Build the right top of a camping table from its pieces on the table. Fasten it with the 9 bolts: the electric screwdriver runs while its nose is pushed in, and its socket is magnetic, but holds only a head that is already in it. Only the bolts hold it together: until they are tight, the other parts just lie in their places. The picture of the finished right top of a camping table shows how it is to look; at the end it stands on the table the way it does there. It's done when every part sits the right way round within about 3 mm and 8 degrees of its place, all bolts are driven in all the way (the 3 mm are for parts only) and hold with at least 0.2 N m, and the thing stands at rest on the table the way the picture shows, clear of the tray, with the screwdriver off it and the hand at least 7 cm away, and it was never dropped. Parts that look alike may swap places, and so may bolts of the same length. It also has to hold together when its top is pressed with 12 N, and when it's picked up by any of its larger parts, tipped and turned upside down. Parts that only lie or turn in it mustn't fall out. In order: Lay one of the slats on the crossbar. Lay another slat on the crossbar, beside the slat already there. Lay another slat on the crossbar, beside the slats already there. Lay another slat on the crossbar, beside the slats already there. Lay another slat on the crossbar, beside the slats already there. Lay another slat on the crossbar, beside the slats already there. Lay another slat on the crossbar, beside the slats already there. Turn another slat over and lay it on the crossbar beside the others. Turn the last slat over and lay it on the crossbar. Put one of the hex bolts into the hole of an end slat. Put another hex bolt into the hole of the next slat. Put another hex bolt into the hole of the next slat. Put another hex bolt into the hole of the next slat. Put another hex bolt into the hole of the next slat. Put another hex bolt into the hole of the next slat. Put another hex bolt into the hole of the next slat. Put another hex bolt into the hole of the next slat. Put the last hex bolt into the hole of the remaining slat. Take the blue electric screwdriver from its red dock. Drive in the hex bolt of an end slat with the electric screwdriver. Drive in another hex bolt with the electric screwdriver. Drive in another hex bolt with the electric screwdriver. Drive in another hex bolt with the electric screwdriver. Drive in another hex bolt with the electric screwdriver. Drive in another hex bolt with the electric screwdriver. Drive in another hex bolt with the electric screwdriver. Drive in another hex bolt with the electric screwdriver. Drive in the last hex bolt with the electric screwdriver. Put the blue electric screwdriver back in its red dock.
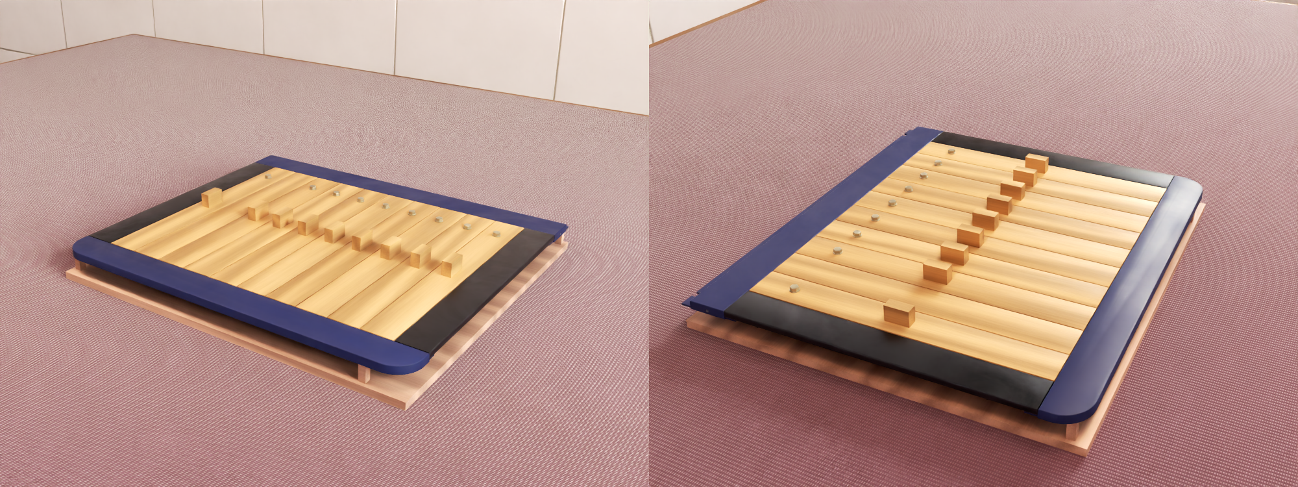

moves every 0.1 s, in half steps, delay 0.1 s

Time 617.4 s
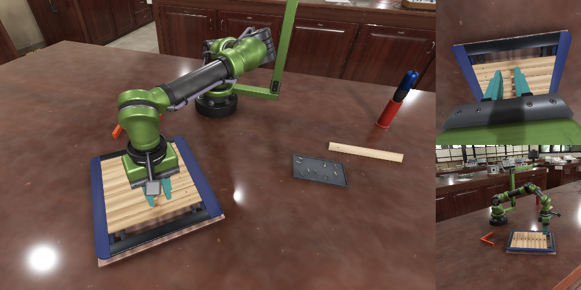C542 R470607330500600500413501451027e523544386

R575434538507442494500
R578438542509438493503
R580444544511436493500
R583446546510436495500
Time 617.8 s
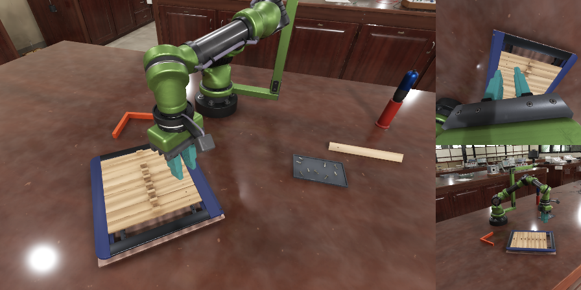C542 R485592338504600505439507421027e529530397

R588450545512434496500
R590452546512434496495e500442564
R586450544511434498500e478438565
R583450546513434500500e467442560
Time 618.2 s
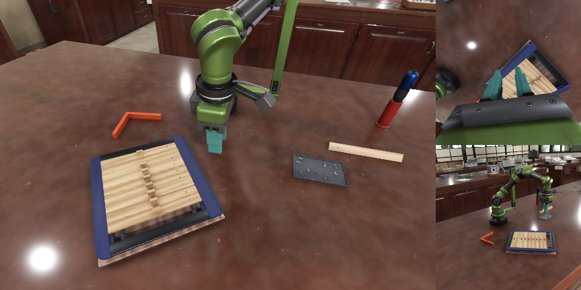C542 R503582347503599515483515403030e532517410

R586454544513434500505e467454550
R587460543512434502500e472466541
R583464541511434504500e478476530
R578472542511434504500e483484524
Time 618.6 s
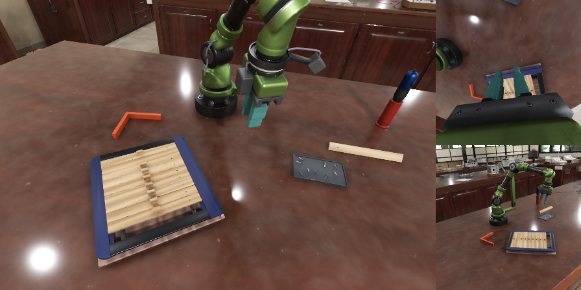C542 R520572357493597522530523407025e525507422

R578482542511434504500e487488517
R579490540509432505500e494494511
R579498540508432507503e500498506
R580504538507434509500e504500501
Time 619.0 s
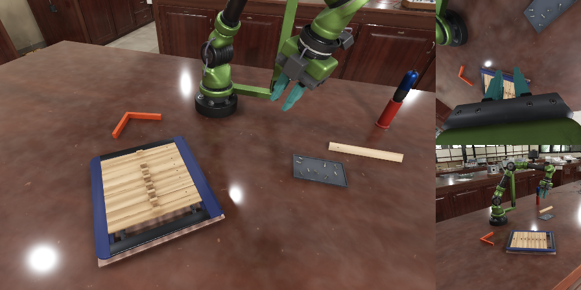C542 R537567365478595521569531435025e523504426

R580514538505434510495e508506495
R581522536505434510500e514508490
R581532534503434510500e517512487
R581540534503434510504e521516482
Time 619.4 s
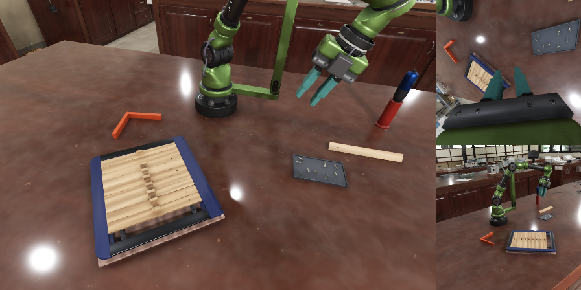C542 R554570373463592510589539476028e524505425

R583546535501434509500e525522477
R585548536498436510500e531526475
R586548534497436509500e534532472
R586548532497434509500e538536473
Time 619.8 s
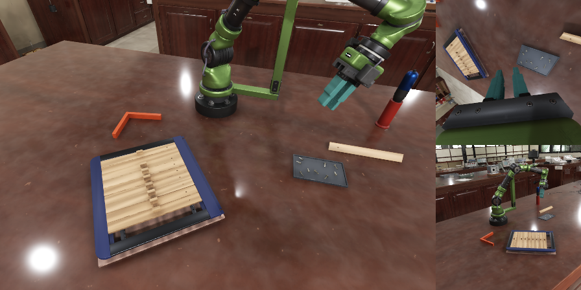C542 R571579380455589490587546520022e530510420

R584548533495434509500e539540474
R586548534495436507500e541544477
R586546532493436506500e544548478
R588548532493436506503e547554481
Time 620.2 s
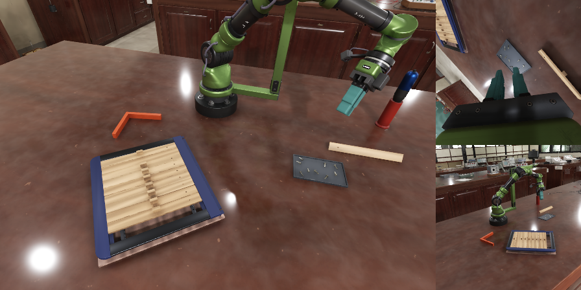C542 R589589387460585466564553556022e539518415

R588556532492438505500e547560481
R582564532492444504500e546566481
R567568527493454502500e539566480
R548564520496466500503e528560481
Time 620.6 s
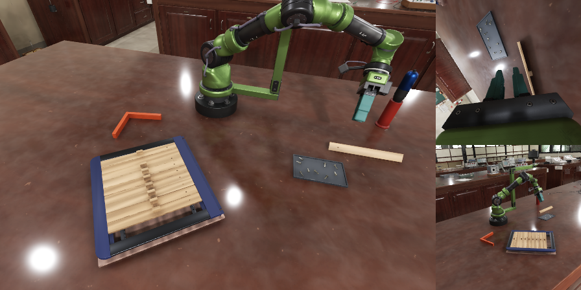C542 R608601394476581447532558575022e549531411

R523554506497482501496e516548480
R506538500498494499500
R499520497
R499506497500500500506
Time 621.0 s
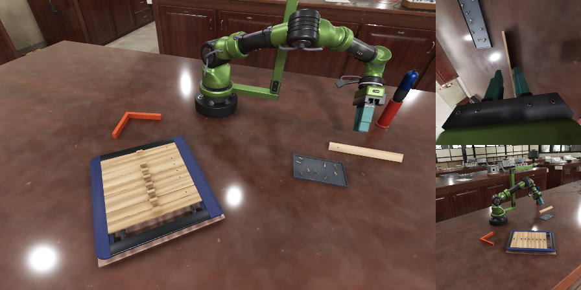C542 R614612397485580442520560577025e553541408

hold
hold
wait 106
R500502500
R497512490
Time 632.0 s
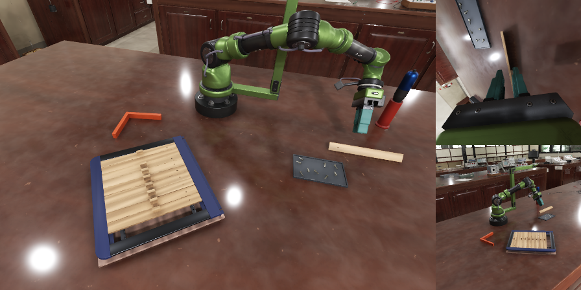C542 R614613396485580442520560577021e553542408

R494526481500500500503
R493536474
R493540472500500500494
R494534476
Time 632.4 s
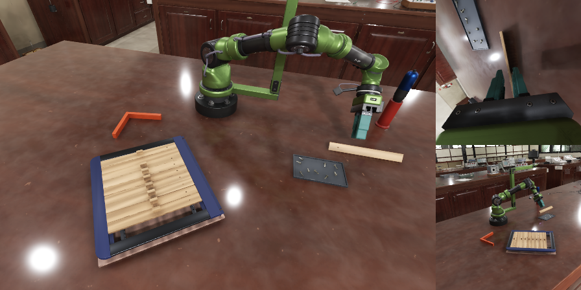C542 R613617393484580442520560577021e553544406

R494524481
R497514490
hold
R500500500
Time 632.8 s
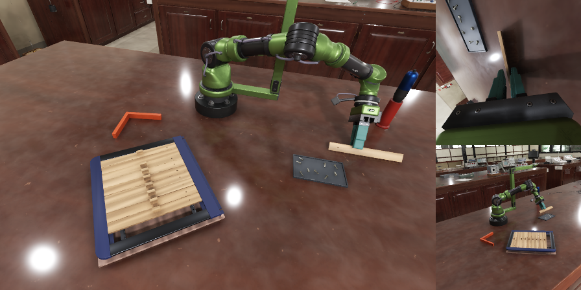C542 R612623389484580442520560577015e552547403

R500498500500500500485
hold
hold
hold
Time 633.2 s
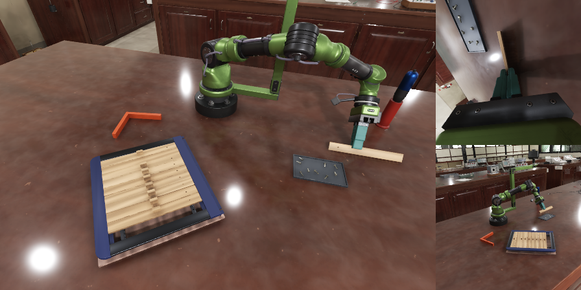C542 R612623389484580442520560577004e552547403

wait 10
R498492499505500498500
R496484500515500495500e476496478
R492486504531500492500
R488496504547500488500
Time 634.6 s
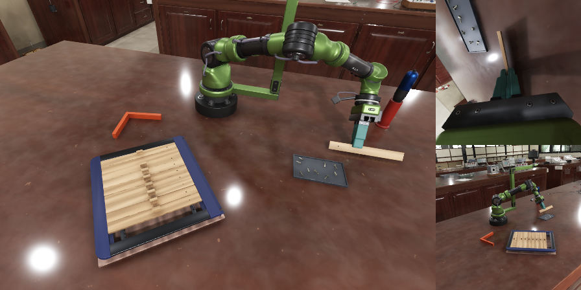C542 R612621389486583446521556580004e550546401

R487502506559500485500e429530438
R487504506566500484500
R487504506566500482500
R489504507566500482500
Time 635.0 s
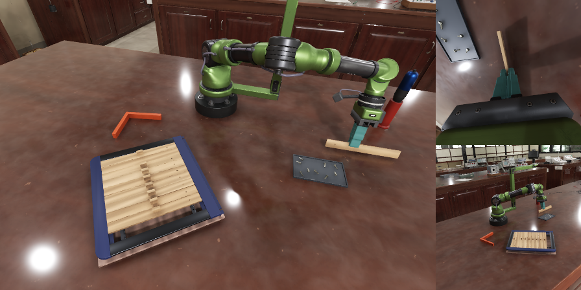C542 R609621390495598482524518595004e537552390

R488504509566500484500e449566464
R486502508566500484500
R485500507566500484500
R485500505566500484500
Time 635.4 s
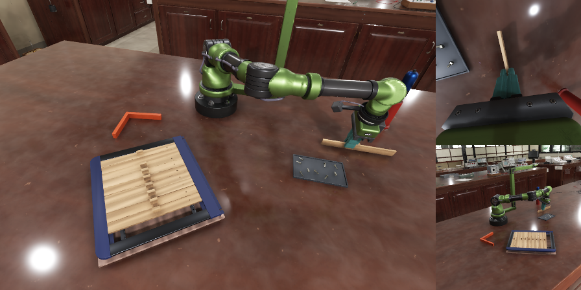C542 R607622392507595531523468592004e525564382

R488502504563500485500e483570494
R489502502559500485500
R491506501545500489500
R495512502529500491500
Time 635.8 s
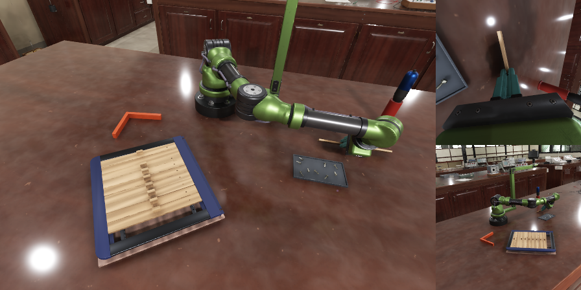C542 R604622393517570570517428567004e521578380

R497512503514500497500
hold
hold
hold
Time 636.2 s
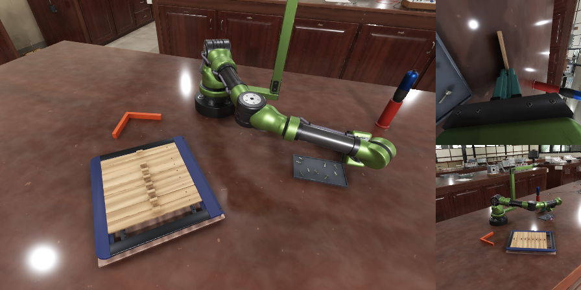C542 R603623393520559579515419557004e522583381

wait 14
R500500500500500500514
R501500498500500500505
R501498498
hold
R499498497
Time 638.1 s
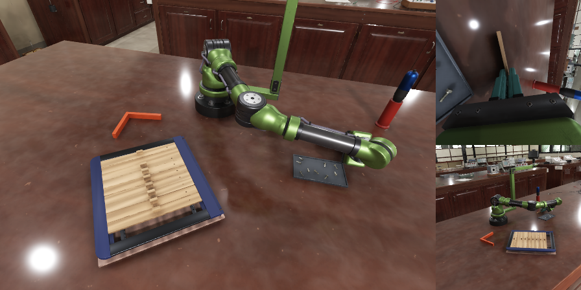C542 R603623393520559578515419557015e522583381

R497500486
R493498474
R492492469
R493486472
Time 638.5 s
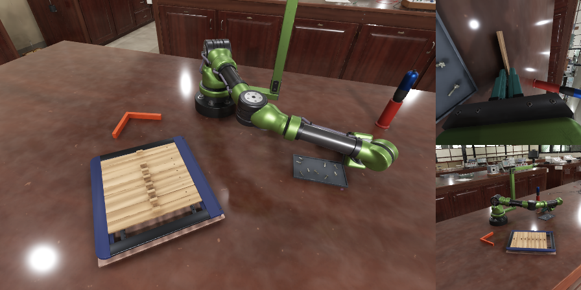C542 R602623390520559578515419557008e523581381

R495478479
R497472486
R499466491497506501500e487488495
R503464497490516503503
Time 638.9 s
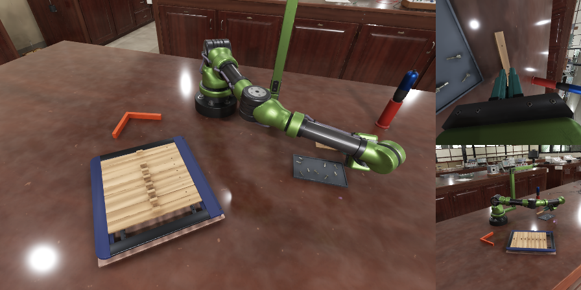C542 R601619385520559578515419557008e524578381

R510472502483532506500
R517482506474546512507
R518488504471554515500e434490488
R518490504472558518503
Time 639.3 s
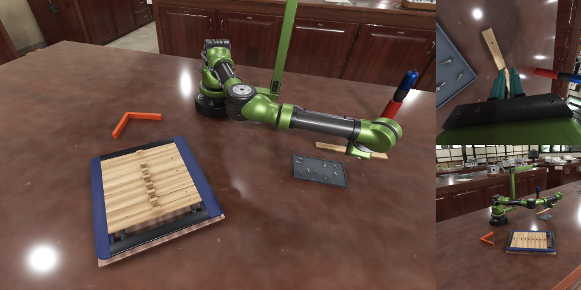C542 R603613385532569565531428562015e513575378

R516494504475560521500
R513500505476558525503e489458500
R511502504479558528500
R511500506483560530504
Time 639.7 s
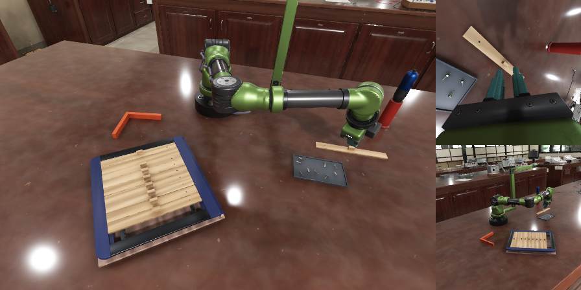C542 R606612386541585533566448554021e506569378

R509500505486560531500e542444513
R508500507490558533503
R507498509494558534500
R505496510496558535503
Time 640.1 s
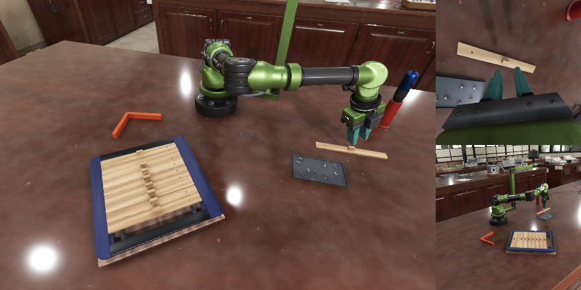C542 R608612388528596508592471524028e515557380

R504496512498554533500e568470529
R504498512500548528500
R502500511503536520500
R501498509503524514500
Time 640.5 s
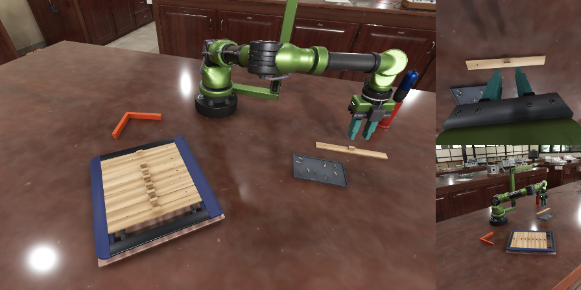C542 R609611390506600499599494486031e529550386

hold
R500500500499502502500
hold
hold
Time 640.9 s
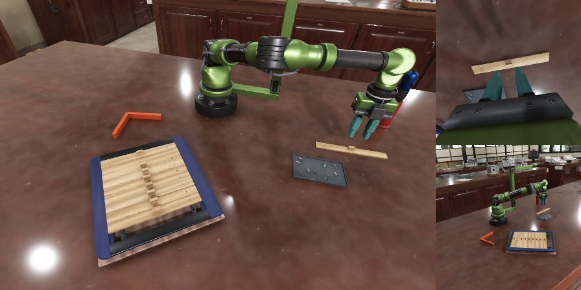C542 R610611391500600500597500475031e532549388

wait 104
R500514500
R501530498
R503546499
R504552500e505534493
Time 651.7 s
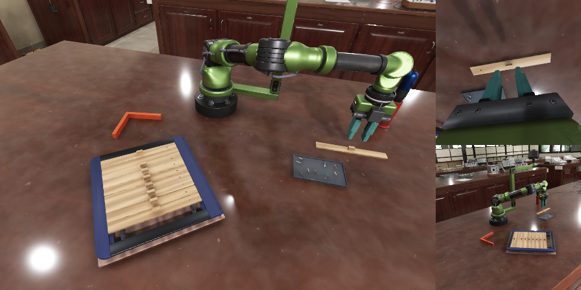C542 R610614391500600500597500475031e533551388

R503548499
R500538500
R500522500
R500510500
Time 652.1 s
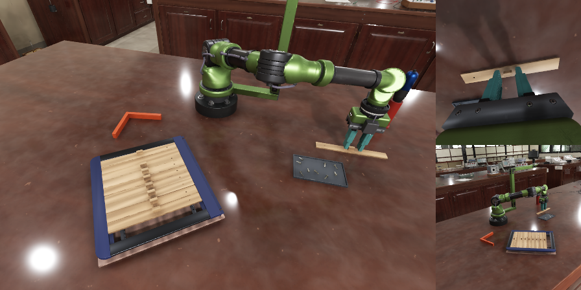C542 R610624390500600500597500475031e533556387

hold
R500500500500500500469
R500498500
hold
hold
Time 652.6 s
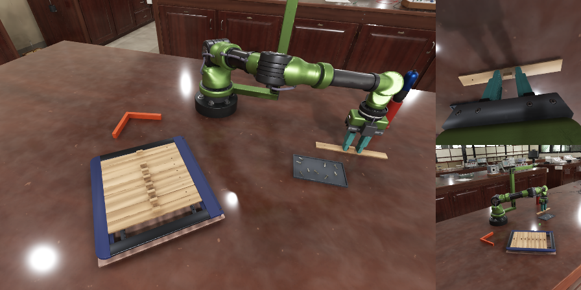C542 R610625390500600500597500475031e534557386

hold
hold
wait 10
R500496500
R500480500
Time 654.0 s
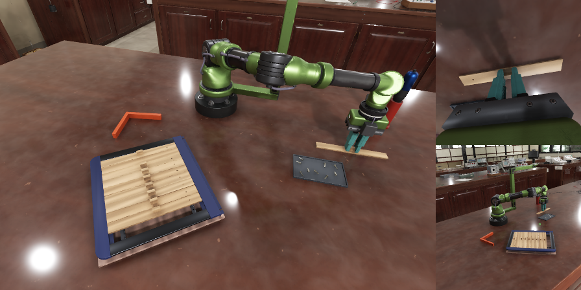C542 R610625390500600500597500475017e534557387

R498458499
R488434493500506500500e484466503
R476418483500514500500
R453426466500526500500
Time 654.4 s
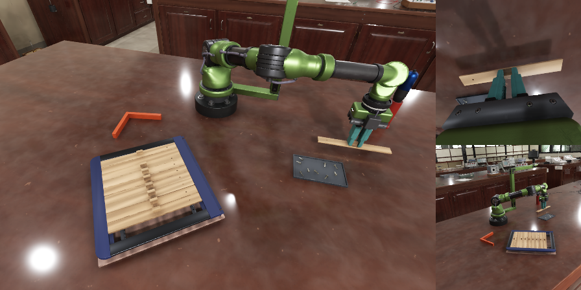C542 R609617390500600500597500474017e532552387

R431444449502536501500
R418466438502544501500e421480482
R413482434499546502500
R411492435499548502500
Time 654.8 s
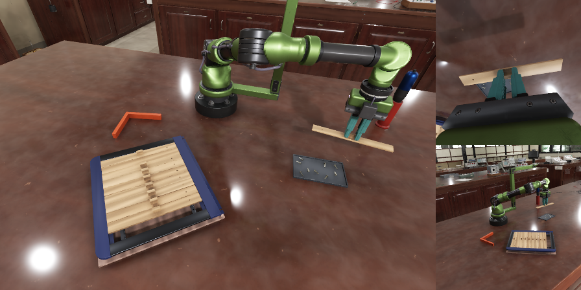C542 R596604380500600500587500451017e519545385

R408498436500548500500e418498491
R410500437500548500500
R413500436499548502500
R413500436501548503500e435502502
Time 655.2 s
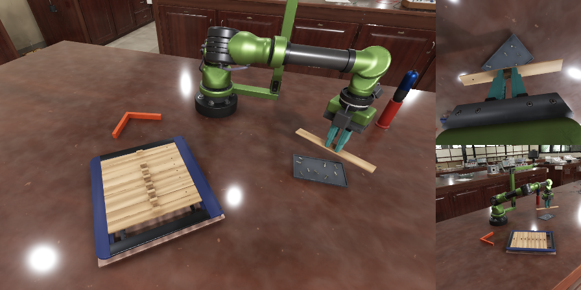C542 R577603367500600500565500424017e501544383

R410500437500550500500
R407500440500550500500
R406500444499548502500
R404500448499548502500e439504514
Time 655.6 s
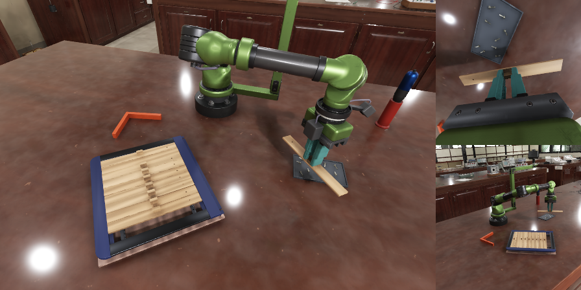C542 R558603354500600500533500406017e487544384

R404500454500548500500
R403500458500550500500
R403500458499550502500
R400500459499548502500e452504521
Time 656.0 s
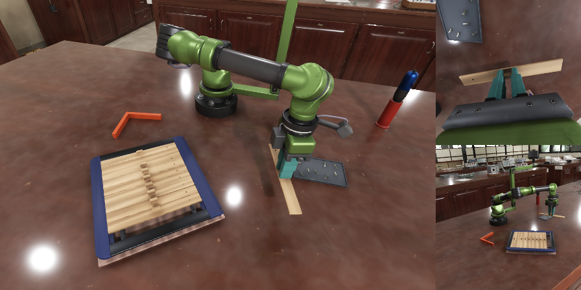C542 R537603343500600500498500400017e474544388

R397502462500548500500
R397500466500548500500
R398498469502548501500
R398498471502548501500e465506521
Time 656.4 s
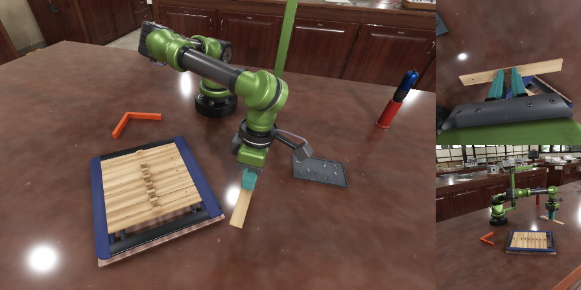C542 R516604335500600500463500407017e464545393

R397500473500548500500
R397502473499548502500
R395504472499548502500
R395510472500548500500e477516511
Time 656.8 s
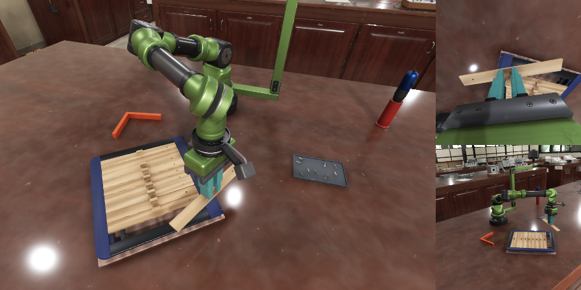C542 R494603329500600501433501426017e457546397

R399520473500546500500
R415540477499538502500
R436556483499530502500
R464558489
